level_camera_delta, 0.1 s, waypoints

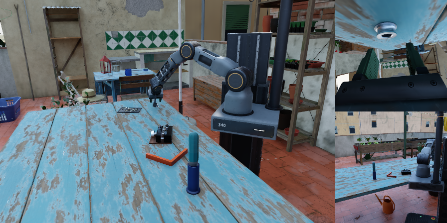R -100 463 1627, -10 73 67, -99 0 -16, 54. Base. Camera 1277, -1 32 95, 100 3 0

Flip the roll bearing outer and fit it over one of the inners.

R500506501501500499496 B500500500
